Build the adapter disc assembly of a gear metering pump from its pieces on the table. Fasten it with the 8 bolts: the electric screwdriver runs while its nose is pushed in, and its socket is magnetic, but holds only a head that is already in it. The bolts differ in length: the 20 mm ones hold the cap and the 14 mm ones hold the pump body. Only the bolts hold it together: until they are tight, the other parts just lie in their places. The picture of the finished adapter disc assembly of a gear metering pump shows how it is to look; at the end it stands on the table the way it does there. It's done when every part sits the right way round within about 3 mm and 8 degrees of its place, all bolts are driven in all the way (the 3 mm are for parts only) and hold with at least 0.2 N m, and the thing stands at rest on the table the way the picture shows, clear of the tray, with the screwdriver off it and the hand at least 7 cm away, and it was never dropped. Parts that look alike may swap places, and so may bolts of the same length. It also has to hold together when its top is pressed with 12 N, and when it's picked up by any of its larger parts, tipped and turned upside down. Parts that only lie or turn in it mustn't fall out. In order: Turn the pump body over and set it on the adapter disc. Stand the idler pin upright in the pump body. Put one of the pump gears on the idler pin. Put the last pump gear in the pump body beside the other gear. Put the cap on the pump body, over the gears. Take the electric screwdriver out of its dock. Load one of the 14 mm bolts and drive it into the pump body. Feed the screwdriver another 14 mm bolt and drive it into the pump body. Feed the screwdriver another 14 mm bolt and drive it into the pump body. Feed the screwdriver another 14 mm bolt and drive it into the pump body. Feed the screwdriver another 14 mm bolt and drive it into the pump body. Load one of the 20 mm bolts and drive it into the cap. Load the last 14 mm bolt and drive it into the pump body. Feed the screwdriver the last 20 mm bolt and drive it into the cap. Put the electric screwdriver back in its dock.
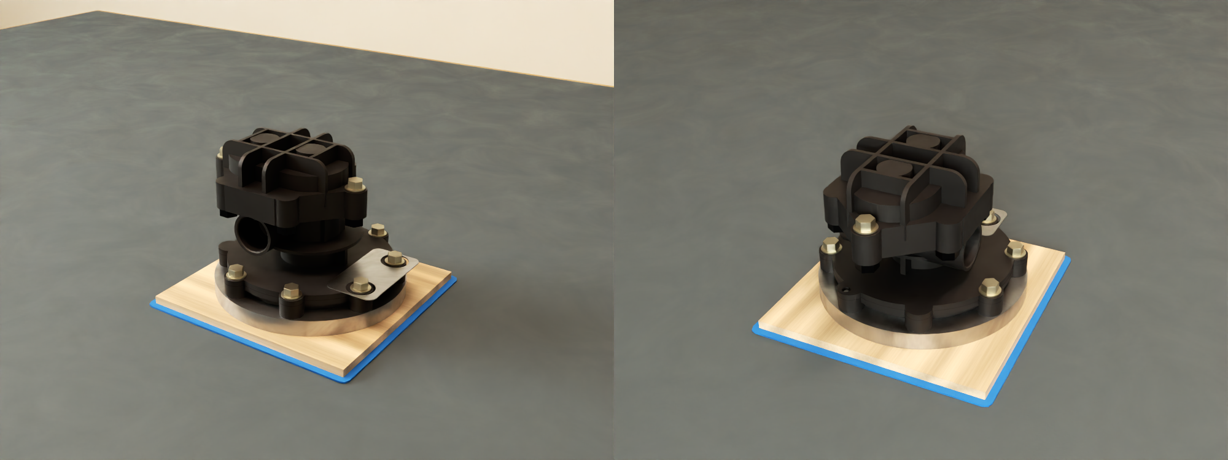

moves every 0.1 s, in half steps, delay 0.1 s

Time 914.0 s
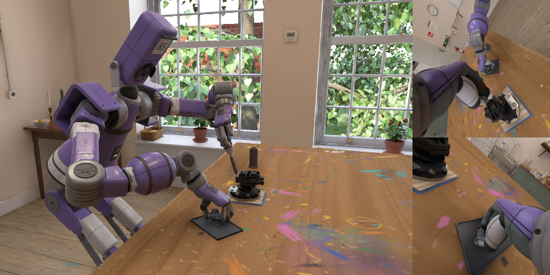C513 R510622484501600500598499478003t518534606i518560608m506544574r490540566e423573446 L522572539533594487536500593021t515471624i523434625m505438624r490457556e513555633

L522494490506500519500
L540492486511500531500
L550492483511500537500
Ri500501500 L547492486510500533500
L528494492506500519500
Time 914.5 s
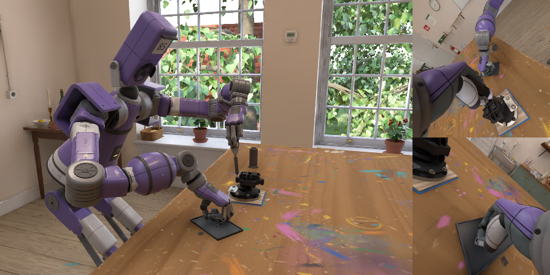C513 R510622484501600500598499478002t518534606i518559608m506543574r490540566e423573446 L530571536510599495536501593021t515471624i523434625m505438624r490457556e516554625

hold
L500498500500500500500
hold
L500498500
hold
hold
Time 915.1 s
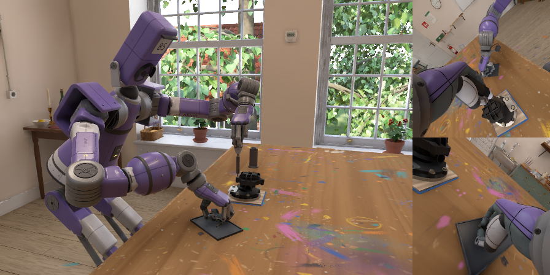C513 R510622484501600500598499478003t518534606i518560608m506544574r490540566e423573446 L532571535505600497537501593021t515471624i523434625m505438624r490457556e517553620

hold
hold
hold
hold
hold
Ri500499500
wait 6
Ri499500501
hold
hold
Ri499501500
hold
Li498518493
hold
hold
hold
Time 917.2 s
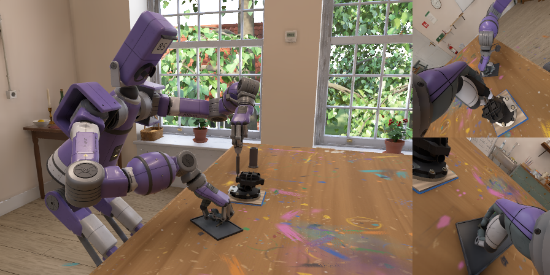C513 R510622484501600500598499478002t518534606i518560608m506544574r490540566e423573446 L532571535505600496536502593020t515471624i524434625m506438624r490457556e517553620

Lt504466485i497519493
hold
Lm500514494
hold
hold
Lt505466485
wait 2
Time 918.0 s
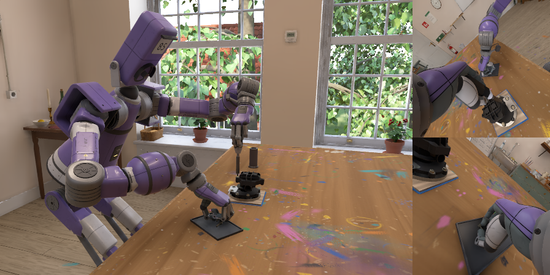C513 R510622484501600500598499478002t518534606i518560608m506544574r490540566e423573446 L532571535505600496537502593020t514471624i523434625m506437624r490457556e517553620

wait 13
Lt505466485
L501498503
hold
hold
L500500500
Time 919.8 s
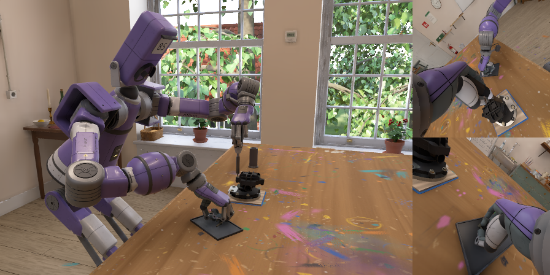C513 R510622484501600500598499478002t518534606i518560608m506544574r490540566e423573446 L532571535505600496537502593020t515471624i523434625m506438624r490457556e517553620

L501502498
L500504500
hold
L498500499
L496500499
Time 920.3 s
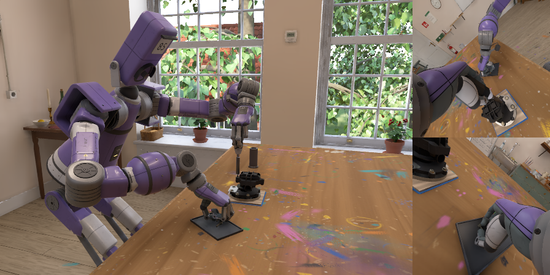C513 R510622484501600500598499478002t518534606i518560608m506544574r490540566e423573446 L532572535505600496537502593020t515471624i523434625m506438624r490457556e517553620

L498502499
hold
L502500501
hold
hold
hold
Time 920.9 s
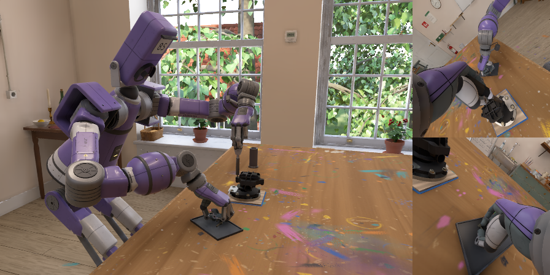C513 R510622484501600500598499478002t518534606i518560608m506544574r490540566e423573446 L532572535505600496536502593020t515471624i523434625m506438624r490457556e517554620

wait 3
Li498518494
hold
Lm499514493
hold
Lt505467486
Lm500513494
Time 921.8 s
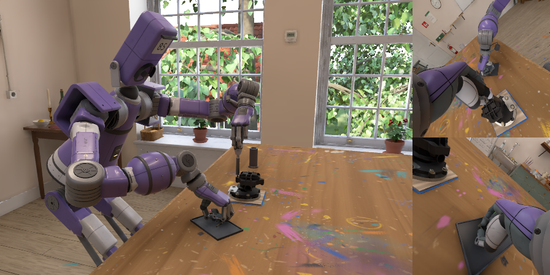C513 R510622484501600500598499478002t518534606i518560608m506544574r490540566e423573446 L532572535505600496536502593020t515471624i524434625m505438624r490457556e517554620

hold
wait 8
L498504499
L499512497
L501516498
Ri500500501 L503518499
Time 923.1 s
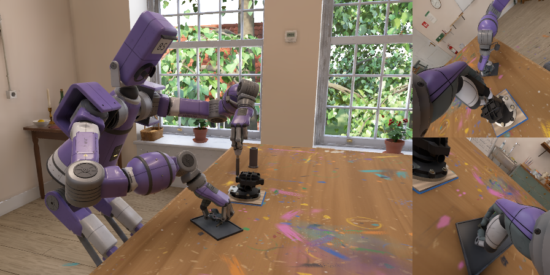C513 R510622484501600500598499478003t518534606i518560608m506544574r490540566e423573446 L532573535505600496536502593020t515471624i524434625m505438624r490457556e517554620

Ri500499500 L502514501i497519493
L501510503
Lt505466485
L501510503
L499510502
